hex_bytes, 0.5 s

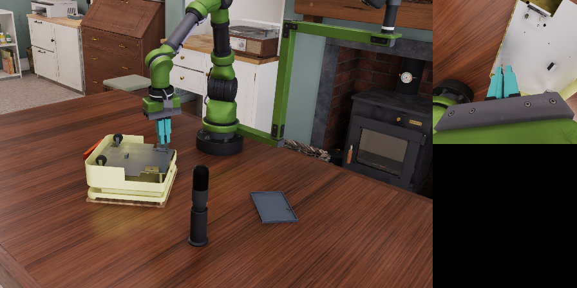R -127 462 1089, 5 100 6, -88 7 -48, 6. Camera 1362, 2 40 92, 100 -5 0

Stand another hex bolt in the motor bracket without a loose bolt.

6DE85C8EF74C7FA95DFFF
